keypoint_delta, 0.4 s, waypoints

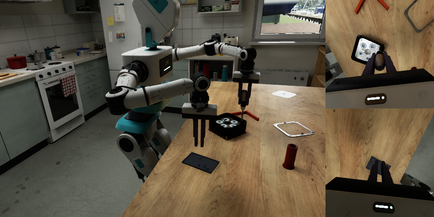R 126 490 784, 0 100 0, -96 0 27, 13. L 421 463 1136, 0 100 0, 89 0 -46, 29. Base. Camera 650, -2 39 92, 100 5 0

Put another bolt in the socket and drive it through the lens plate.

R501500499499501502499501501 L500504500478501519525501479 B500500500
